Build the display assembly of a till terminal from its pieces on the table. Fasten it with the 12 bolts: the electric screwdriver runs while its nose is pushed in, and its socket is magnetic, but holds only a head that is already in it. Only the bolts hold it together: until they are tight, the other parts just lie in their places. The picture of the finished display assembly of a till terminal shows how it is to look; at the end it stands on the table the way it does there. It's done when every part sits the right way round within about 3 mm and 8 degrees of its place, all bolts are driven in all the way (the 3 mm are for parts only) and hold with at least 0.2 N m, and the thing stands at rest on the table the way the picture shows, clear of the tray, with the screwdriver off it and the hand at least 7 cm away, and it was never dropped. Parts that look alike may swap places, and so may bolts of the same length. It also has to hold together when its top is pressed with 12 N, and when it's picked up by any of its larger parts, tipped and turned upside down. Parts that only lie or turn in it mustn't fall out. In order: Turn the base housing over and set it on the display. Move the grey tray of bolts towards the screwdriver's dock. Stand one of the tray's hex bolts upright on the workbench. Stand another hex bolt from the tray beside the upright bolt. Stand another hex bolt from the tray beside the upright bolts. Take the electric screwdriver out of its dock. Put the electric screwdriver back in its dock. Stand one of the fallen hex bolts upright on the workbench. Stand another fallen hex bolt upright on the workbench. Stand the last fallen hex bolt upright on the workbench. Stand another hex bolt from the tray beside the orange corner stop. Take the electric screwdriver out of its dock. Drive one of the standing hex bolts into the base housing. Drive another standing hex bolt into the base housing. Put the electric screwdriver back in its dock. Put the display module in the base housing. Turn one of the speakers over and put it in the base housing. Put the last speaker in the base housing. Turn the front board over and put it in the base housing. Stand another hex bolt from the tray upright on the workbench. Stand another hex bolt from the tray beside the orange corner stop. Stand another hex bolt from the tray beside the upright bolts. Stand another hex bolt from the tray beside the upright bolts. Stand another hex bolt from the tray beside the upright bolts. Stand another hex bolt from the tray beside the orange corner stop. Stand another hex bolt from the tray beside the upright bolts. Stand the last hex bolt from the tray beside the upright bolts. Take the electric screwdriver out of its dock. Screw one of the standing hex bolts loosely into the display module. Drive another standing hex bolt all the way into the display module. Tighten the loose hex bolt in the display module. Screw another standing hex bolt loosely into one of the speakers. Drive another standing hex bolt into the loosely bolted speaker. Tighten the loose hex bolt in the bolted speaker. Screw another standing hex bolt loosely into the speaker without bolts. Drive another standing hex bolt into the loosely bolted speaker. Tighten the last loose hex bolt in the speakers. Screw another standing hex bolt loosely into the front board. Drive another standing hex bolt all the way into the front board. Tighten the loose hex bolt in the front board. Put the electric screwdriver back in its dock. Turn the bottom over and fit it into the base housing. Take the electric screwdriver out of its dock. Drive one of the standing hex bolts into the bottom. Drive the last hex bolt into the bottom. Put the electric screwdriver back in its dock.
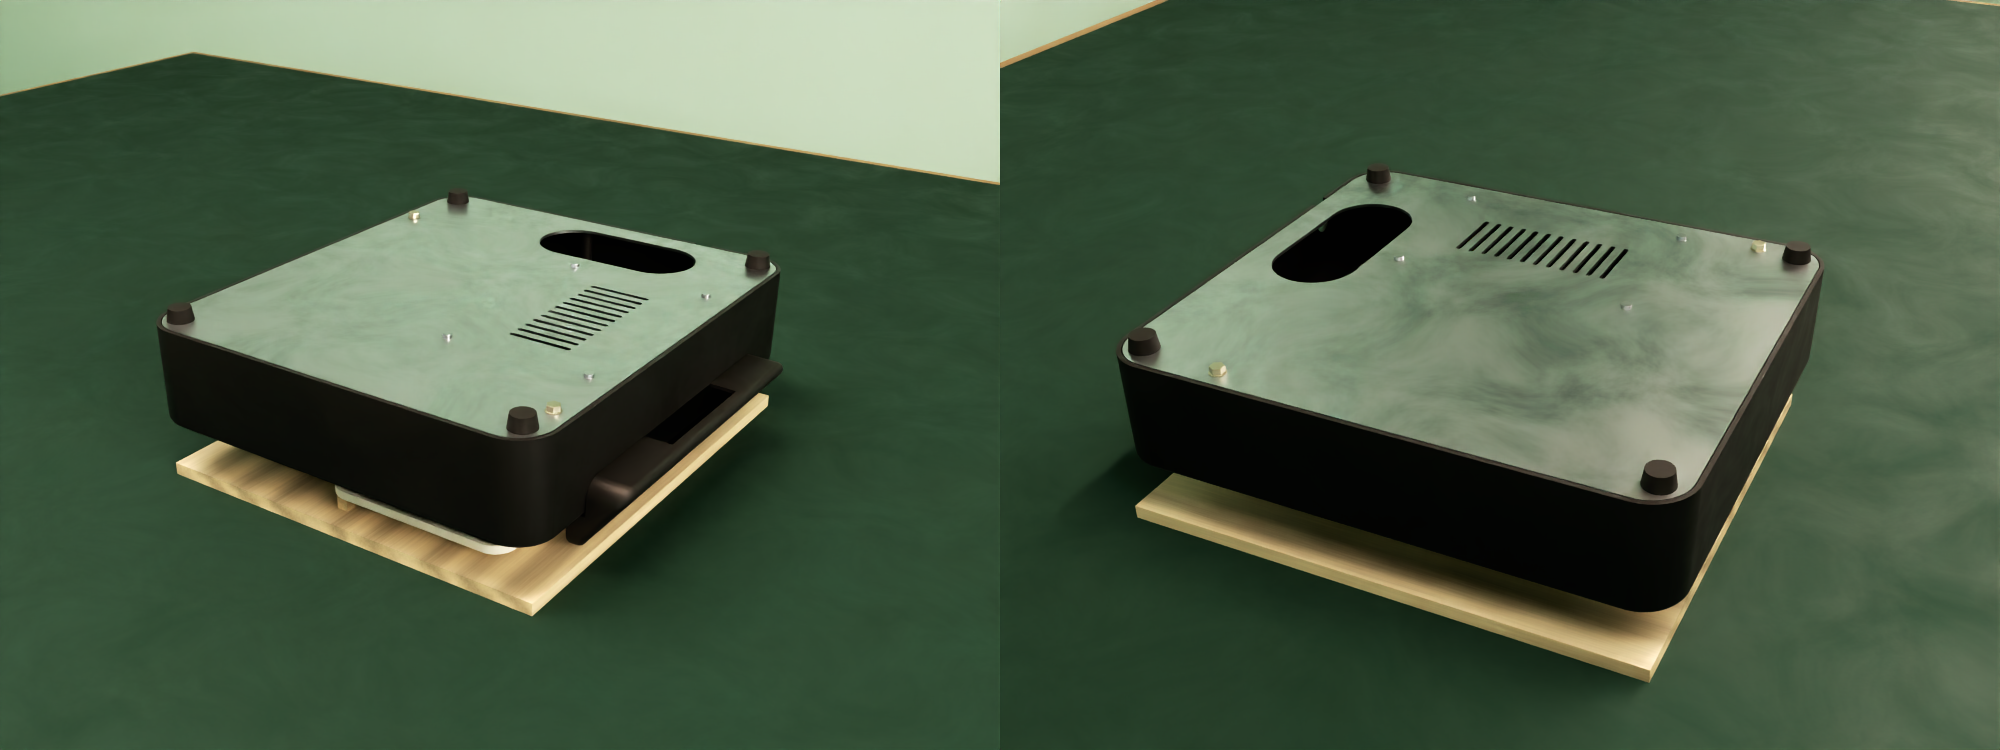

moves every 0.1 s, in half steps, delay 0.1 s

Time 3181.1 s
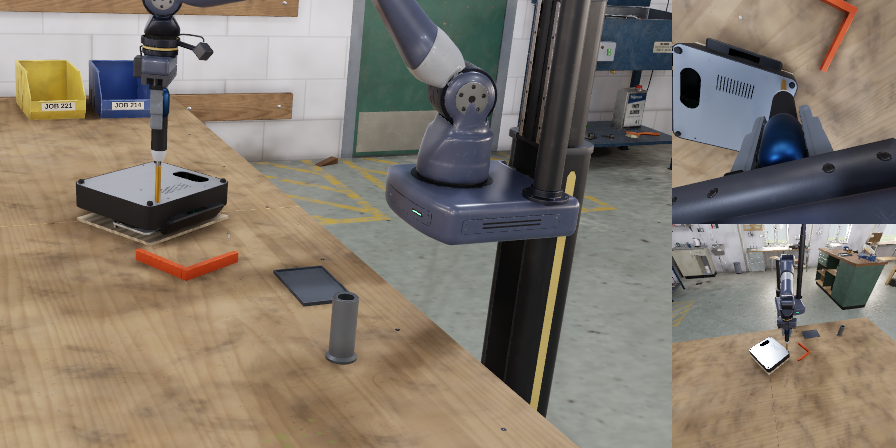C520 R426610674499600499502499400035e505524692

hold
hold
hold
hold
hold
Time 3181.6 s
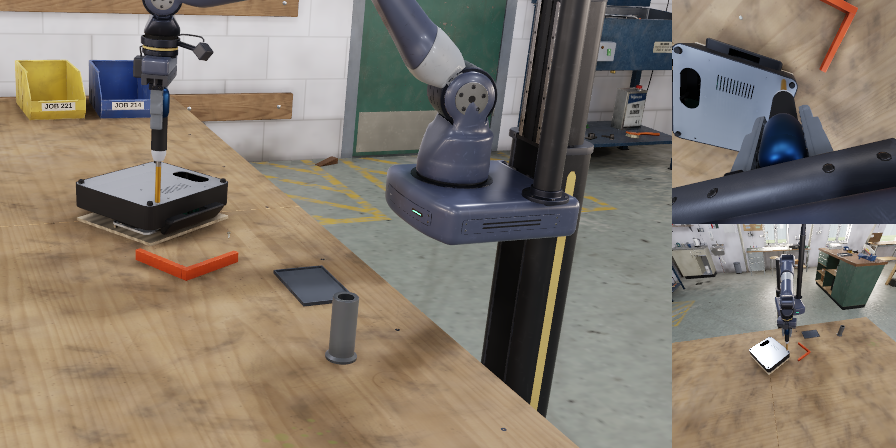C520 R426610674499600499502499400035e505524692

R502506502
hold
hold
R500504500
hold
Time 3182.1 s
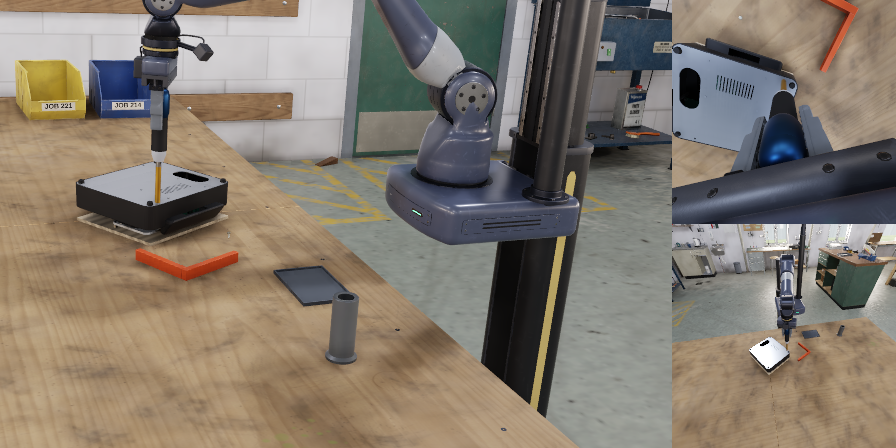C520 R426610674499600499502499400035e505524692

hold
hold
R502506502
hold
hold
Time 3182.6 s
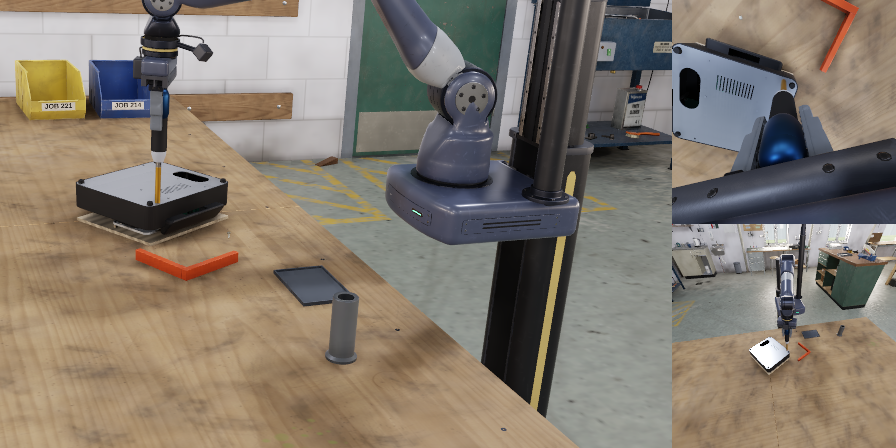C520 R426610674499600500502500400035e505524692

R502504500
hold
hold
hold
hold
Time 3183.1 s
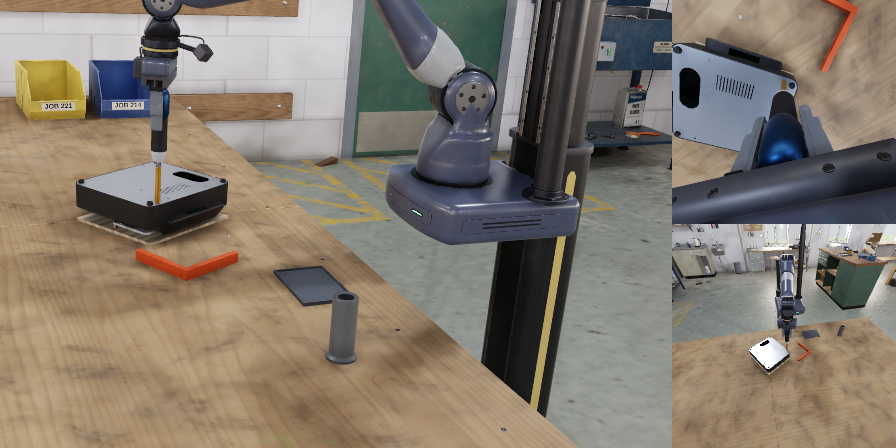C520 R426611674499600500502500400035e505524691

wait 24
R502504502
R500500504498500500500
R498498512492500498500
R494498520486500494500
R491500526482500492500
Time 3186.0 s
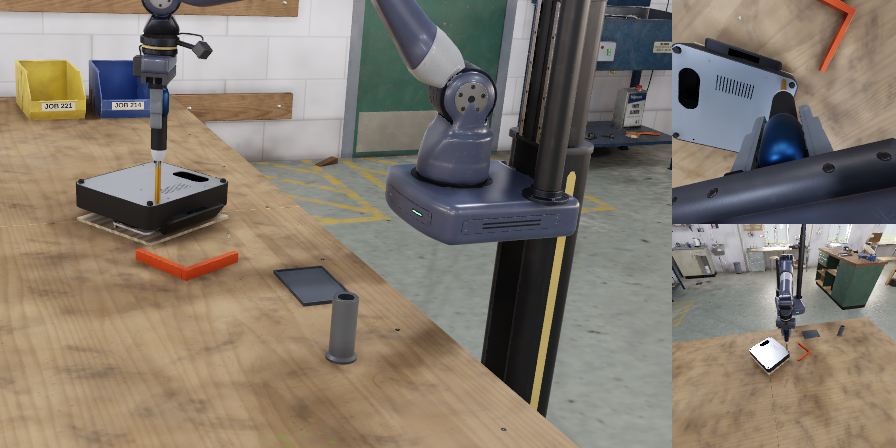C520 R426610676500600495502495400035e504524693

R489504532478500491500
R491506534476500491500
R491508534476500491500
R491508532478500491500
R489510530480500492500
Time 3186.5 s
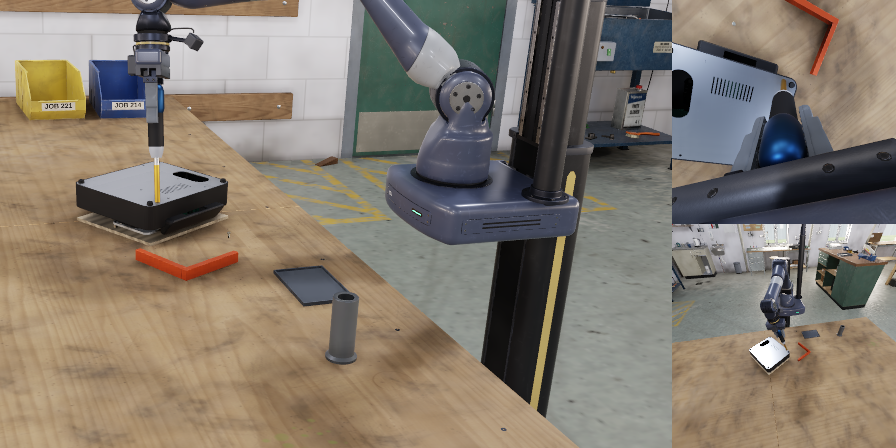C520 R423611683508597475501475403035e499529702

R491510524484500492500
R496508520488500494500
R500502512494500498500
R502496506
R502486502
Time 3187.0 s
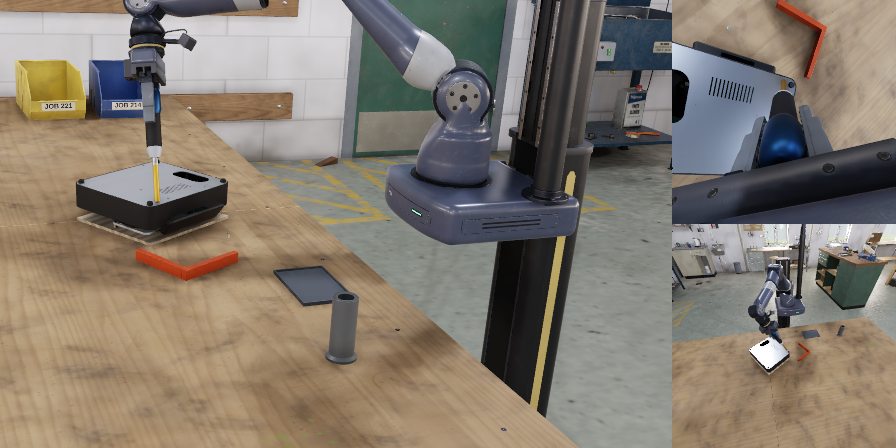C520 R420613689514591460499460409035e493536709

R502478502
R504470490506500502500
R509466476516500506500
R513462466524500511500
R517466468526500511500
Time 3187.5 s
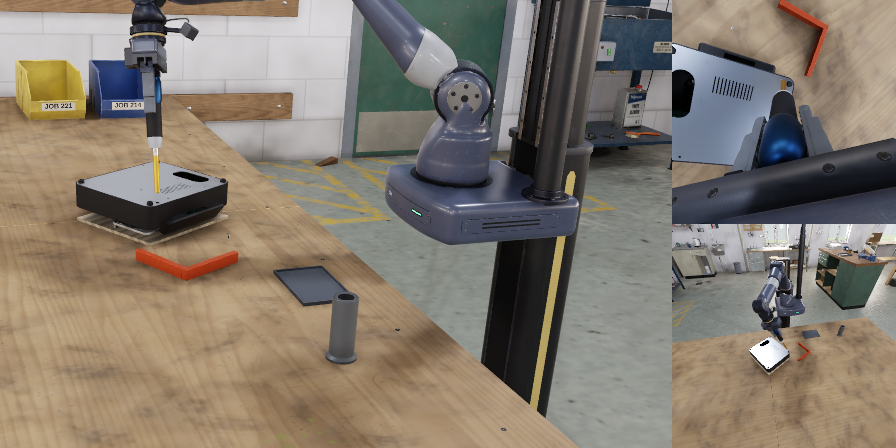C520 R421607686511594469500469405035e496532706

R519468468526500511500
R517468466526500511500
R517468466526500511500
R517470466526500511500
R513478476518500508500
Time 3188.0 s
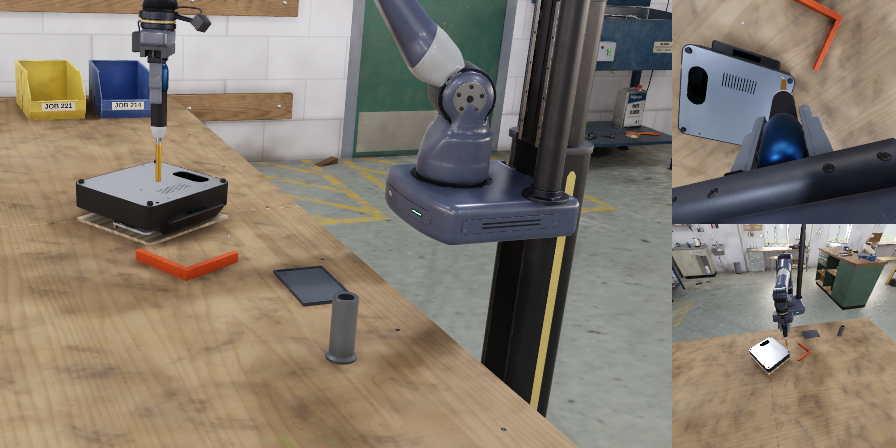C520 R426599677501600494502494400035e506523695

R506490490
hold
hold
hold
hold
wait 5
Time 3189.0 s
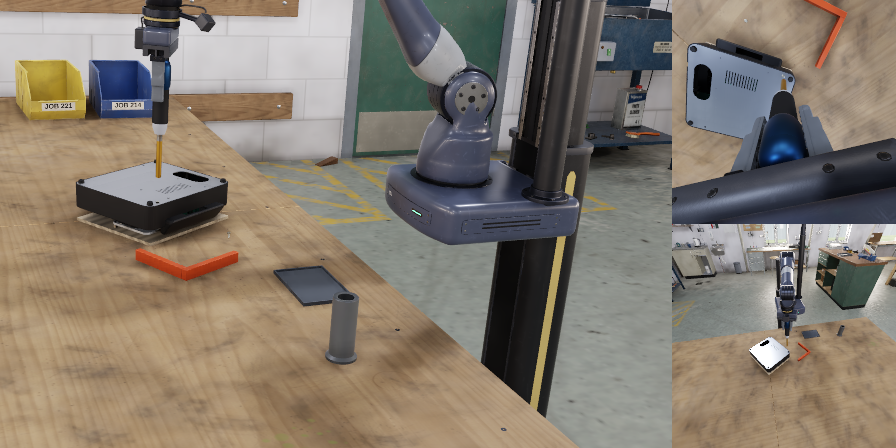C520 R426597674498600499502499400035e508521692

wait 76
R504498502502498500500
R512504504502492500500
R526514511500482500500
R542528517500468500500
R557540523500456500500
R569550528500448500500
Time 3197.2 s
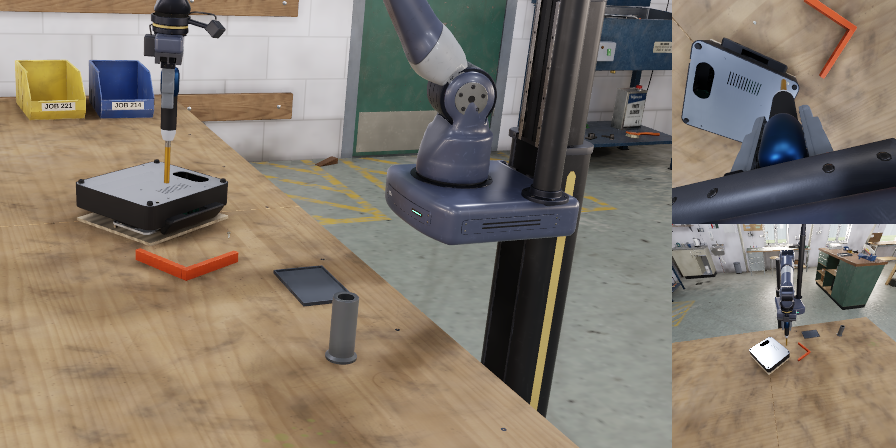C520 R432601676498600500516500401035e512518693

R577556530500442500500
R575558530500440498500
R567554528500446498500
R557548523500456500500
R546538519500468500500
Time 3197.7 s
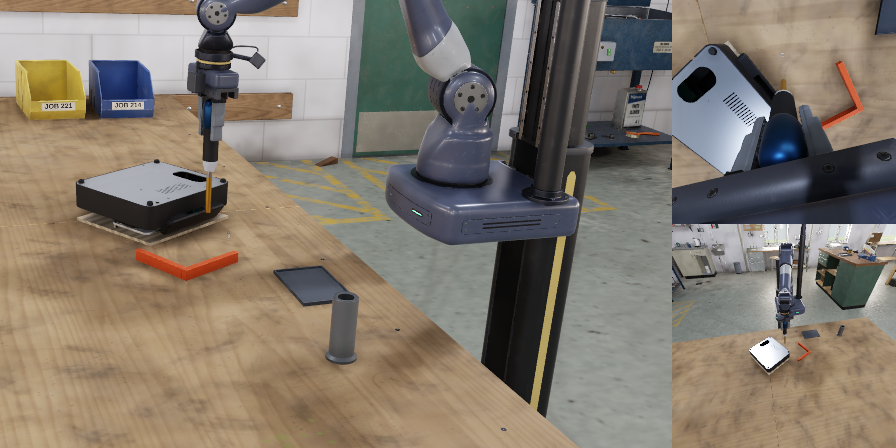C520 R451618684499600499564500423035e520512697

R528526513500482500500
R514514506500492500500
hold
hold
R500498500
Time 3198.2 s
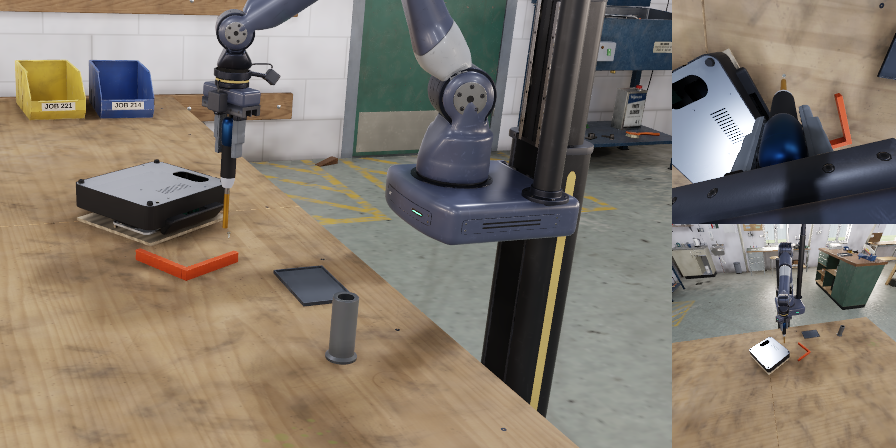C520 R457624686499600499576500435035e522511698

hold
hold
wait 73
R504498502
R508500504
R510502506500498500500
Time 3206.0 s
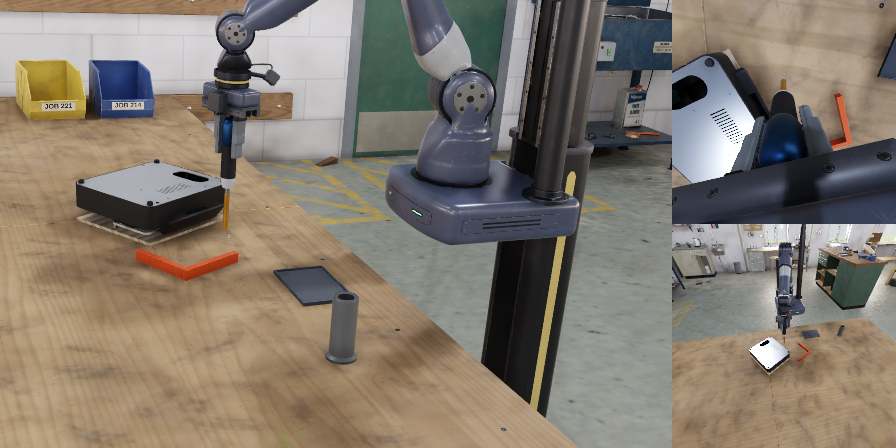C520 R458625687499600499576500435035e521511698

R510504506
R508504504
R504504502500498500500
R502502502
hold
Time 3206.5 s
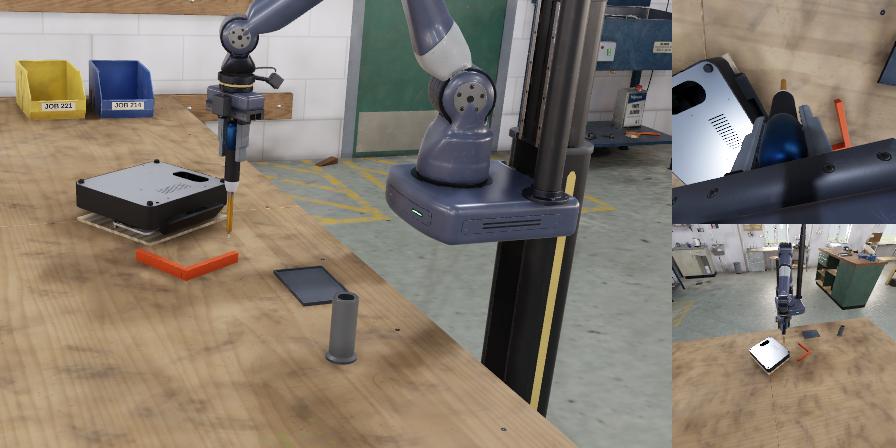C520 R459627687499600499577500436035e522511698

R502498500
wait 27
R502500502
R502502502e502508500
hold
R500496500
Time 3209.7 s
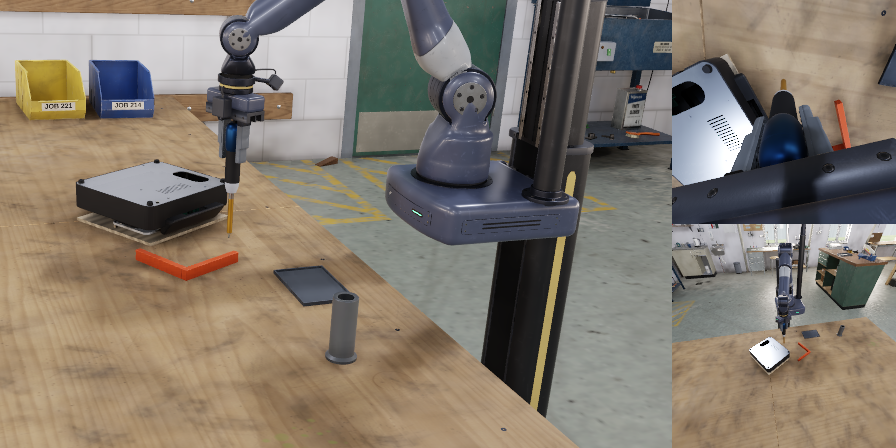C520 R459628687499600499577500436035e521512698

hold
hold
hold
hold
hold
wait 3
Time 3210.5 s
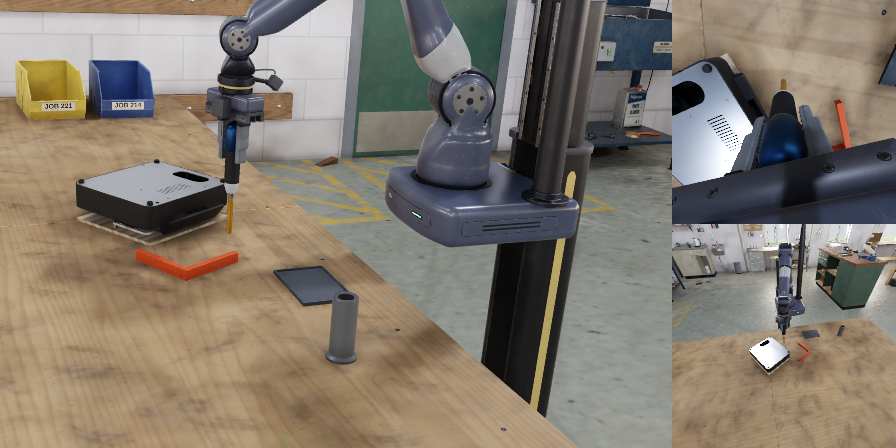C520 R459627687499600499577500436035e522512698

hold
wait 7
R502498500
R502500500
R504500502
R504494502
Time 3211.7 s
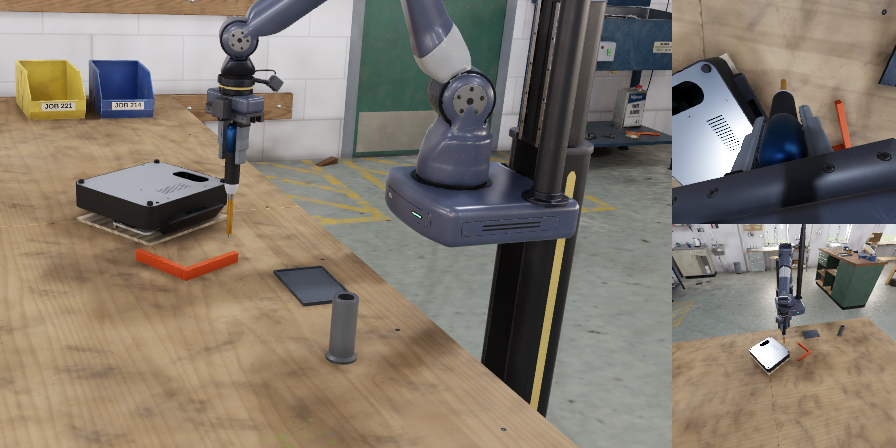C520 R459628687499600499577500436035e521512698

R502490502
R500472502
R500448502
R500432500
R500428498
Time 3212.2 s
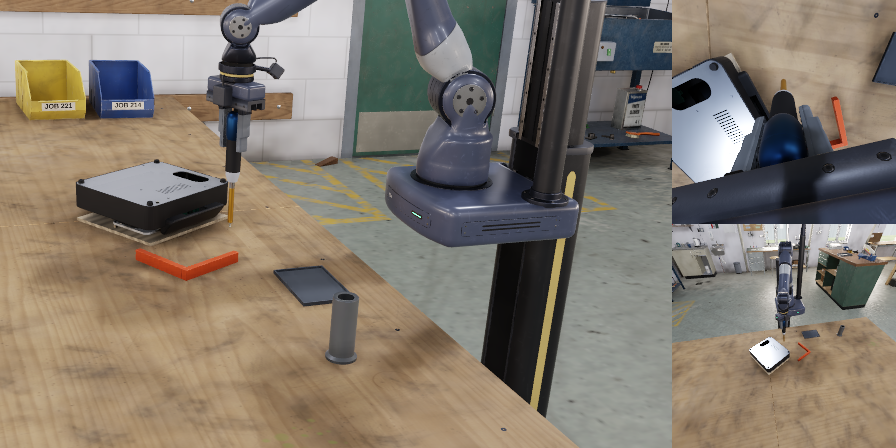C520 R459620688499600499577500436035e525510698

R502448498
R502476500
R502494500
hold
hold
hold
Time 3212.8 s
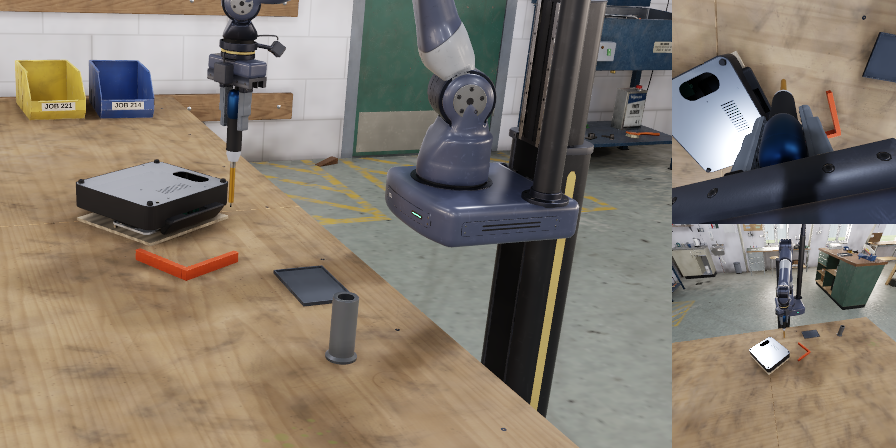C520 R460611687499600499577500436035e530507699

hold
hold
hold
hold
hold
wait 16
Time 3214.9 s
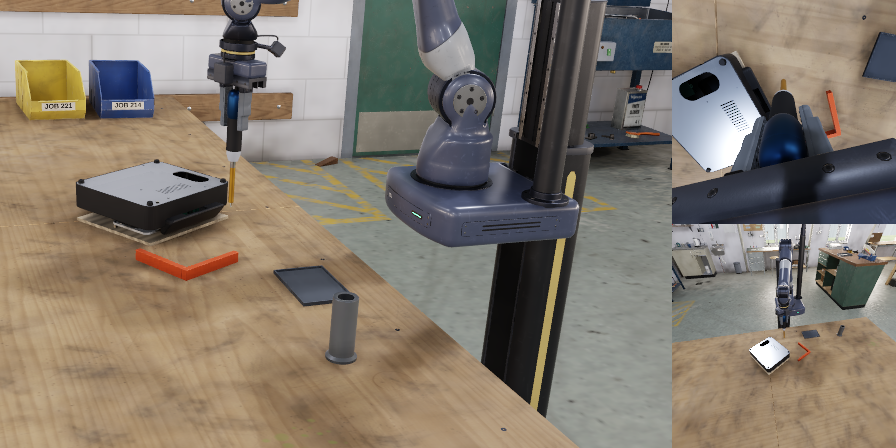C520 R460611687499600499577500436035e530507699

hold
hold
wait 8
R500490502
R500478502
R492468512
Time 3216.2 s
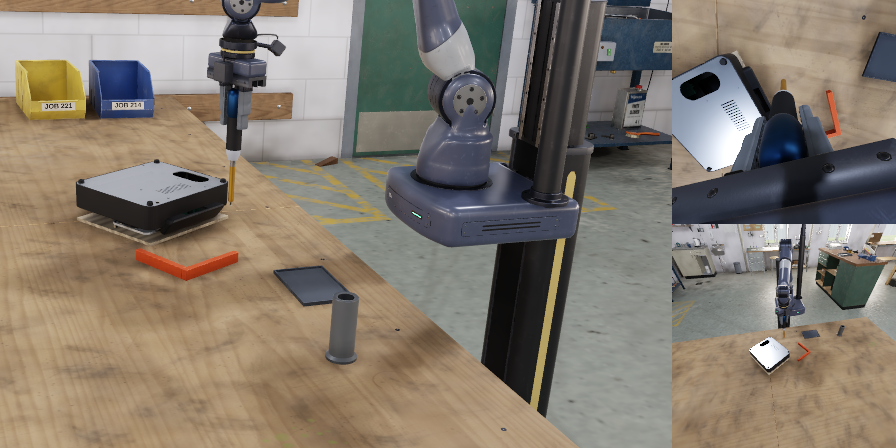C520 R459610687499600499577500436035e531507699

R481462522
R463466535
R443476547
R433488556
R428496562
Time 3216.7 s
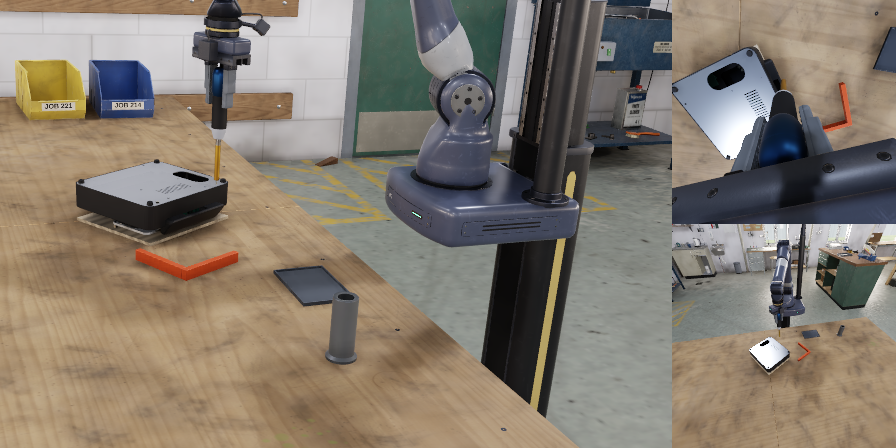C520 R449603696499600499577500436035e528508702

R426500564
R426500564
R426500564
R426500566
R424498566
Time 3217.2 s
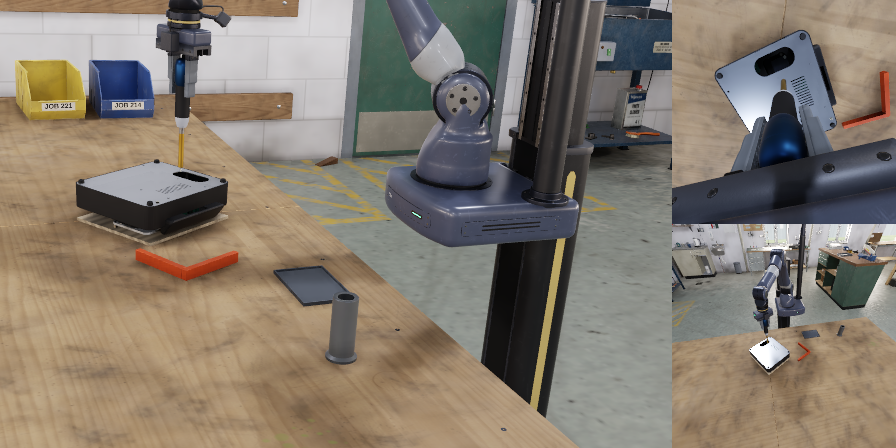C520 R431603712499600499577500436035e511518708

R424496564
R431496558
R437498552
R455498539
R471500525
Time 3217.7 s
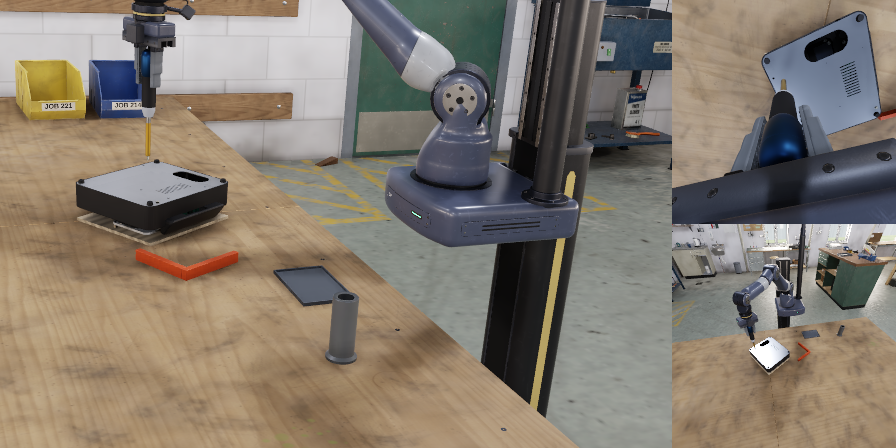C520 R409603730500600499577500436035e494537716

R488498512
hold
hold
hold
hold
hold
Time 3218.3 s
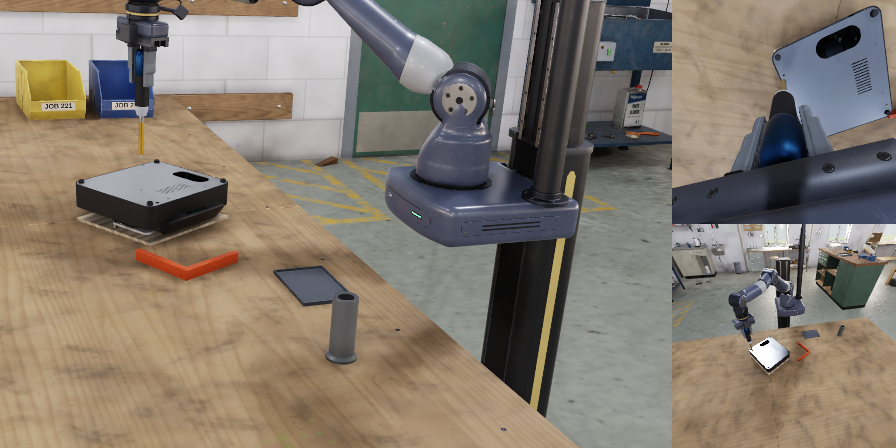C520 R407604732499600499577500436035e491543718

hold
R502496500
hold
hold
hold
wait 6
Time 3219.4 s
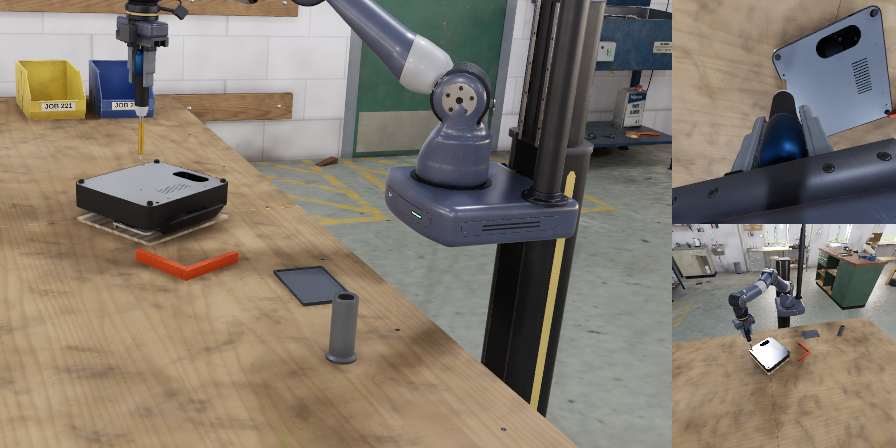C520 R407604732499600499577500436035e491543718

hold
hold
hold
hold
hold
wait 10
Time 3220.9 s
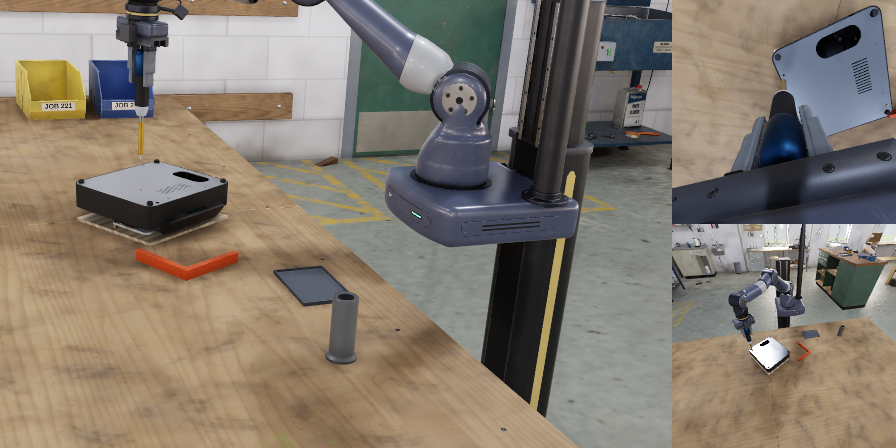C520 R407604732499600499577500436035e491543718

hold
hold
hold
hold
hold
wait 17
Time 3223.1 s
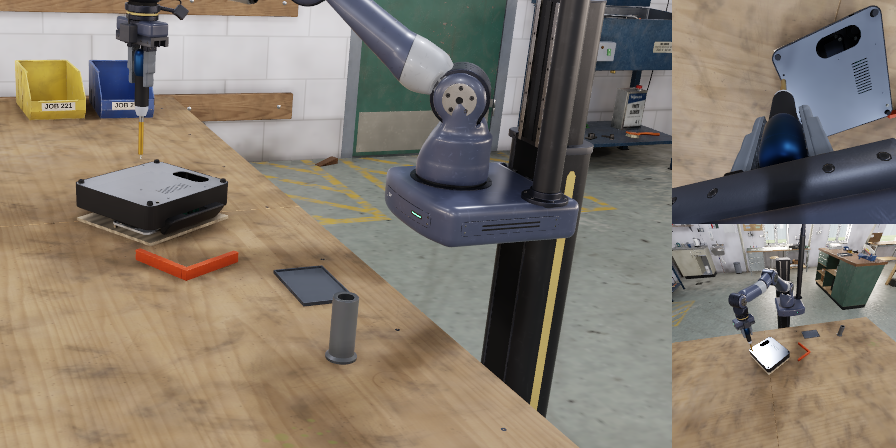C520 R407604732499600499577500436035e491543718

hold
hold
hold
hold
hold
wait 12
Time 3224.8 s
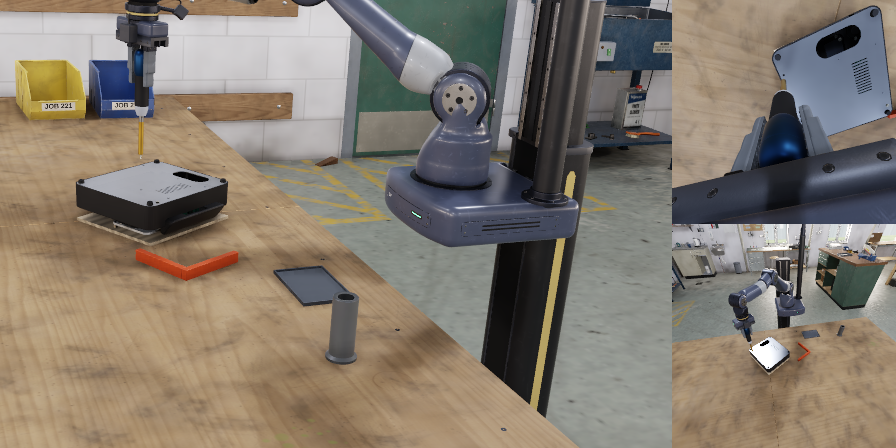C520 R407604732499600499577500436035e491543718

hold
hold
hold
hold
hold
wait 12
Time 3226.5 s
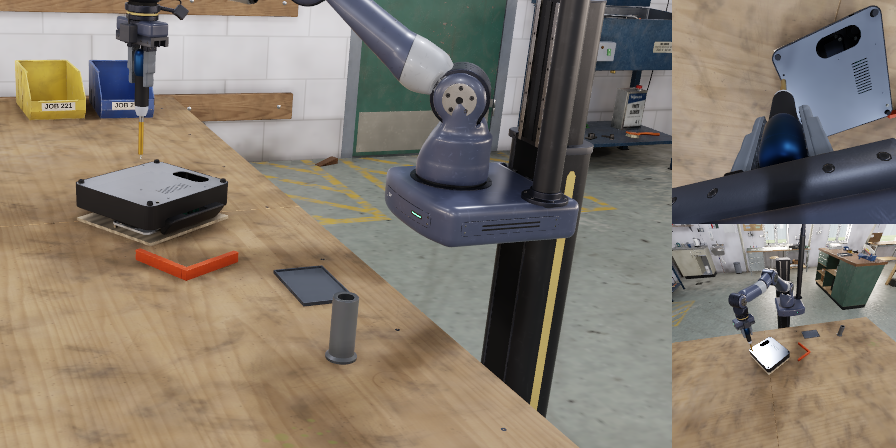C520 R407604732499600499577500436035e491543718

hold
hold
hold
hold
hold
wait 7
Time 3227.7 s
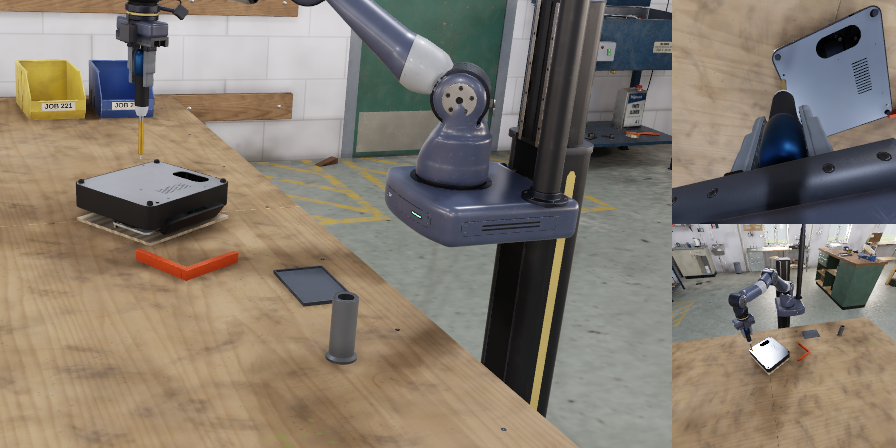C520 R407604732499600499577500436035e491543718

hold
hold
hold
hold
hold
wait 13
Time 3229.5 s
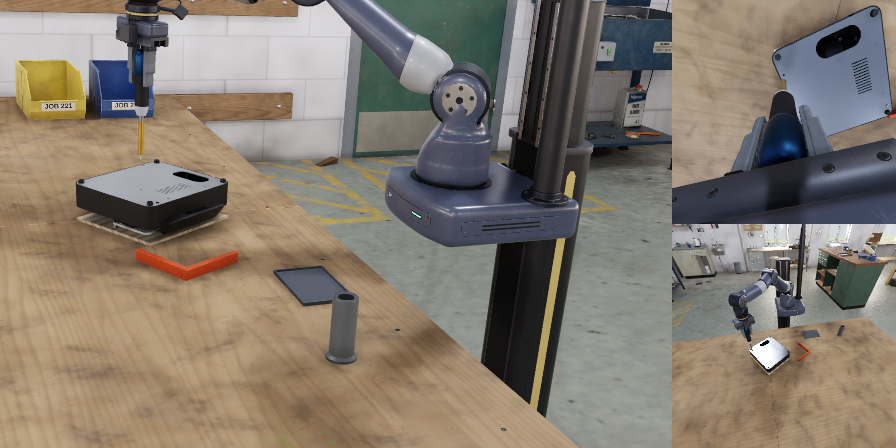C520 R407604732499600499577500436035e491543718

hold
hold
hold
hold
hold
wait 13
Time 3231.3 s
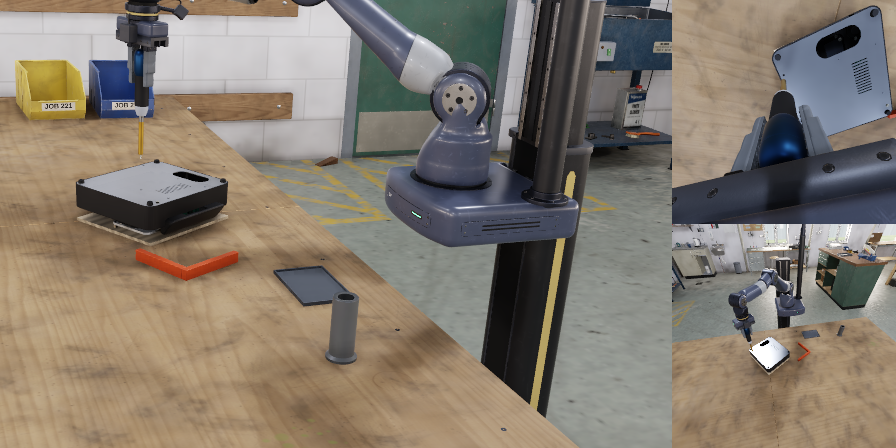C520 R407604732499600499577500436035e491543718

hold
hold
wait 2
R506498502
R508502504
R508506506
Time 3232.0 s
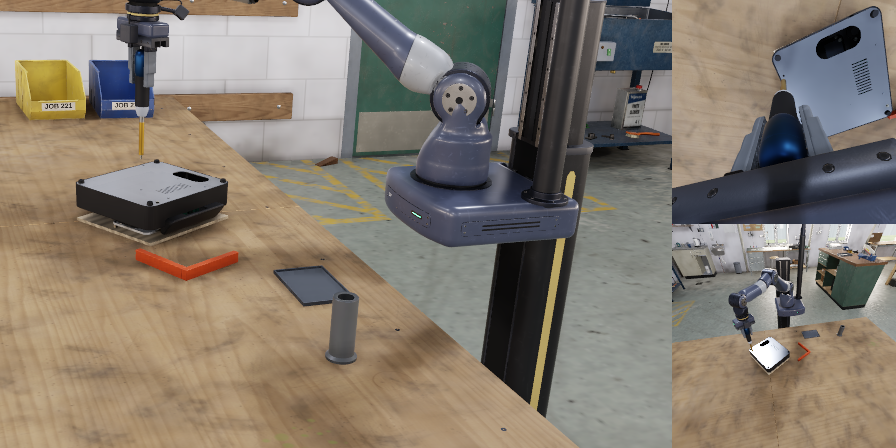C520 R407604732499600499577500436035e491542718

R506508504
R506508502
R504506500
hold
hold
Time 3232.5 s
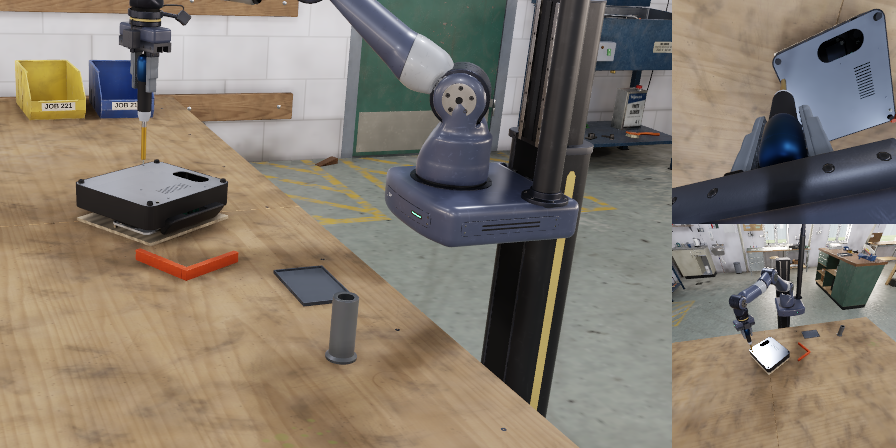C520 R408607733499600499577500436035e491542719

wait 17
R504496498
R504498498
hold
R502500500
R502502500
R502502500
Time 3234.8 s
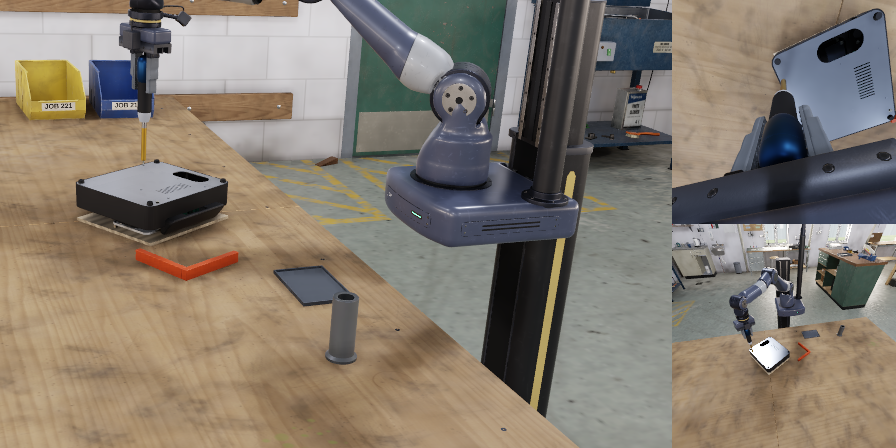C520 R408607733499600499577500436035e491541719

R502502500
R502502500
hold
hold
hold
